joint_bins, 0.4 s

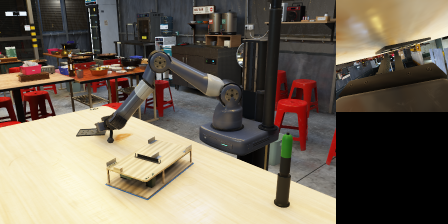R joints 32 68 69 -95 52 -48, 507 -484 787, -1 -91 -42, 100 -1 0, 16. Torso joints 430. Base. Camera 1184 949 1332, -60 -75 -29, -78 63 -3

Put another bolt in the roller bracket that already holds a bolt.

124 140 108 148 144 119 27 128 128 128 128
